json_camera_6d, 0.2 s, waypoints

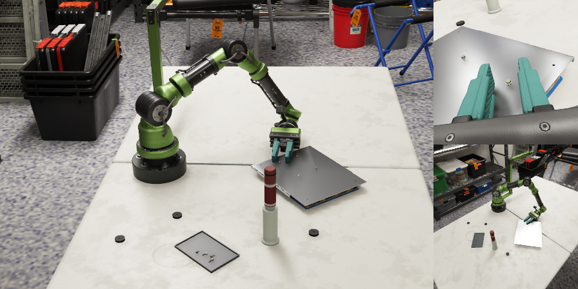R 198 40 1982, -23 63 -74, -97 -6 25, 30. Camera 1019, -4 -88 -47
{"arm": {"position": [0.198, 0.040, 1.982], "rotation": [-0.114, -0.772, -0.626, -0.967, -0.059, 0.249], "gripper": 0.030}}

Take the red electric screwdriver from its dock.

{"arm": {"position": [0.198, 0.039, 1.982], "rotation": [-0.115, -0.771, -0.626, -0.967, -0.058, 0.248], "gripper": 0.030}}
